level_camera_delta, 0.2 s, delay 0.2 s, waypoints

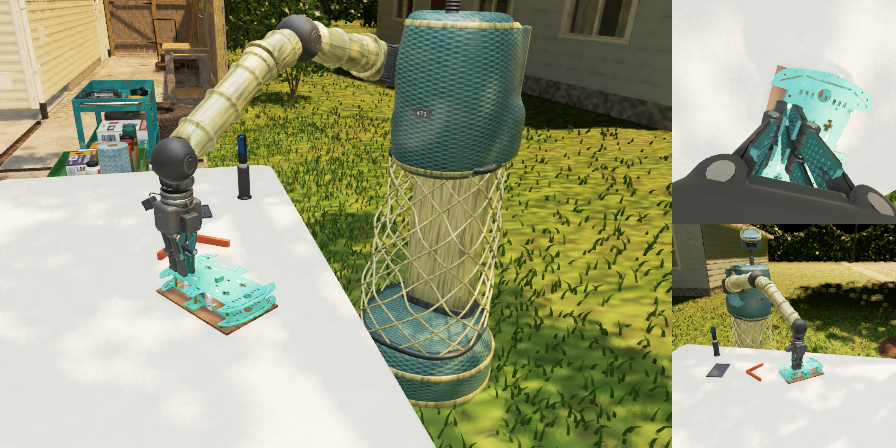R -312 517 955, -4 100 3, 64 0 77, 6. Base. Camera 599, 1 40 92, 100 -3 0

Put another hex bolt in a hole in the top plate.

R494508504499500500494 B500500500
